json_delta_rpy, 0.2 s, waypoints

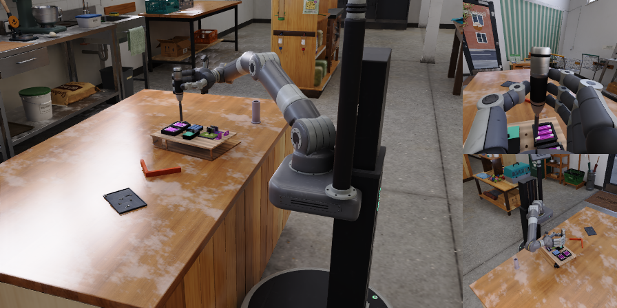R 671 -279 259, 37 93 1, 93 -37 0, 27, tips 0 -28 176, 30 22 177, 0 22 177, -30 22 178. Base. Camera -206 1396 751, 34 -86 -39, -93 -36 -2

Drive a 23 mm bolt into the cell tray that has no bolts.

{"arm": {"position": {"x": -0.2, "y": 0.4, "z": 0.3}, "grip": 0.08, "thumb": {"thumb_x": 0.0, "thumb_y": 25.6, "thumb_z": -9.6}, "index": {"index_x": 0.0, "index_y": -12.9, "index_z": -4.8}, "middle": {"middle_x": 0.0, "middle_y": -13.6, "middle_z": -4.7}, "ring": {"ring_x": 0.0, "ring_y": -14.7, "ring_z": -4.8}}}
